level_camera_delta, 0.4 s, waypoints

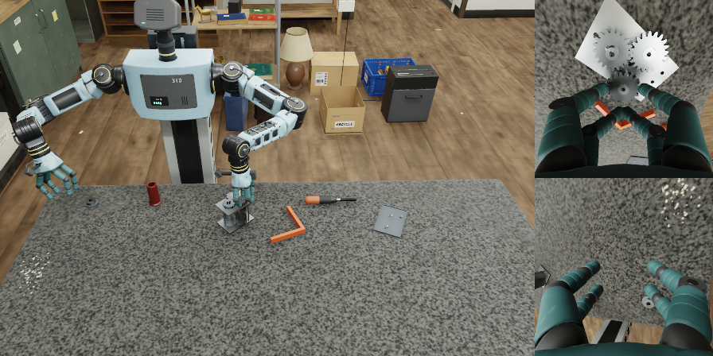R -673 941 1082, 29 93 -23, -94 32 11, 59, tips 19 -38 131, 19 38 131, -19 38 131, -19 -38 131. L -78 1023 1132, 11 99 0, 17 -2 99, 36, tips 19 25 130, 19 -27 131, -19 -6 130, -19 4 130. Base. Camera 1146, 0 63 77, 100 0 0

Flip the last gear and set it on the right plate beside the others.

R500500500500499500500t500500500i500500500m500501500r500500500 L498502500500500497486t500476491i506539481m500533476r500466474 B500500500
